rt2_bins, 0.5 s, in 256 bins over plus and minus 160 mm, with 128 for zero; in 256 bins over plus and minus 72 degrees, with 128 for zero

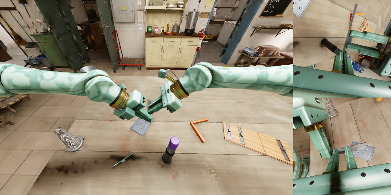R 436 -12 1021, -1 68 -73, 100 0 -2, 17. L 394 2 1014, 0 -68 -73, 0 -73 68, 2. Base. Camera 167 2 1334, 73 2 -68, 3 -100 0

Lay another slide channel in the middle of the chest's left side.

0 128 128 128 128 128 128 255 128 128 128 128 128 128 215 128 128 128
